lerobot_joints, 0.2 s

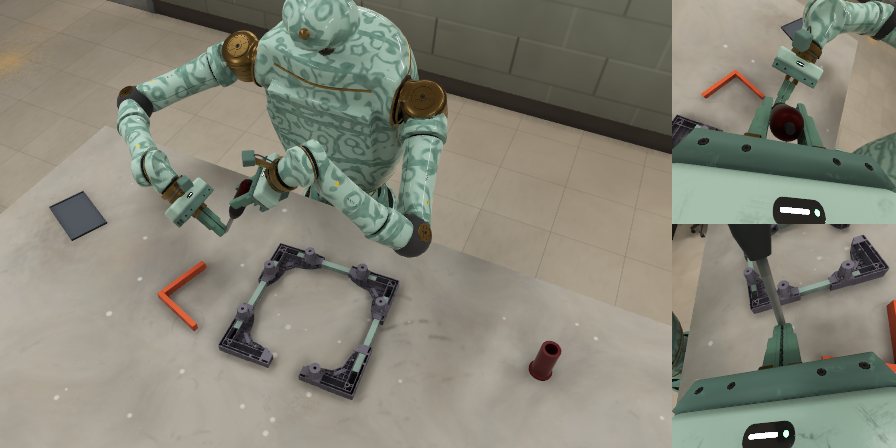R joints 75 53 -65 110 -90 66 -65, 503 -98 97, 0 79 -62, 100 1 0, 2. L joints 78 19 -40 112 111 -103 35, 503 -26 242, 12 -75 -65, -97 -24 10, 32. Torso joints 184. Base. Camera 1201 548 1134, -60 -30 -74, -44 90 0
{"right_j1.pos": 75.3, "right_j2.pos": 52.5, "right_j3.pos": -64.8, "right_j4.pos": 110.1, "right_j5.pos": -89.8, "right_j6.pos": 66.0, "right_j7.pos": -65.0, "right_grip.pos": 2, "left_j1.pos": 78.1, "left_j2.pos": 19.1, "left_j3.pos": -39.9, "left_j4.pos": 112.5, "left_j5.pos": 111.4, "left_j6.pos": -102.9, "left_j7.pos": 35.4, "left_grip.pos": 29, "t1.pos": 184.3, "forward.pos": 0.0, "left.pos": 0.0, "turn_left.pos": 0.0}

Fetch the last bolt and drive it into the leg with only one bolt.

{"right_j1.pos": 75.2, "right_j2.pos": 52.5, "right_j3.pos": -64.8, "right_j4.pos": 110.2, "right_j5.pos": -89.8, "right_j6.pos": 65.9, "right_j7.pos": -64.8, "right_grip.pos": 15, "left_j1.pos": 77.9, "left_j2.pos": 19.1, "left_j3.pos": -39.9, "left_j4.pos": 112.4, "left_j5.pos": 111.4, "left_j6.pos": -102.7, "left_j7.pos": 35.2, "left_grip.pos": 20, "t1.pos": 184.4, "forward.pos": 0.0, "left.pos": 0.0, "turn_left.pos": 0.0}
